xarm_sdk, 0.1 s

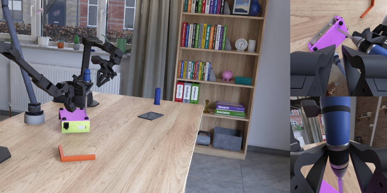R 293 5 994, 44 89 9, 90 -44 0, 34. L 312 81 982, -29 -55 -78, -5 -81 58, 13. Camera 897 -1465 1298, -21 95 -22, 97 23 7
right.set_servo_cartesian([293.4, 4.6, 993.8, -1.5, -85.0, -114.8])
right.set_gripper_position(435)
left.set_servo_cartesian([312.4, 81.3, 981.8, 143.3, 11.9, -12.6])
left.set_gripper_position(164)

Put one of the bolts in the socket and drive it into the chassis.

right.set_servo_cartesian([293.5, 4.3, 992.9, -2.1, -85.0, -114.2])
right.set_gripper_position(379)
left.set_servo_cartesian([312.5, 81.1, 982.6, 143.3, 11.8, -12.6])
